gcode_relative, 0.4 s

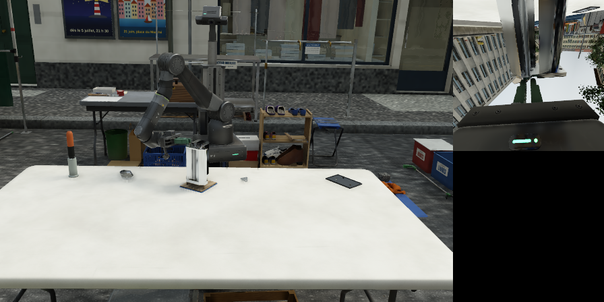R 437 -255 972, 72 69 12, -69 72 -2, 8. Base. Camera 2240 -550 1518, -92 25 -31, 25 97 2

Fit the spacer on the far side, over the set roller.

G91 G1 X0.1 Y0.0 Z6.1 A0.2 B0.0 C0.0 S45.2
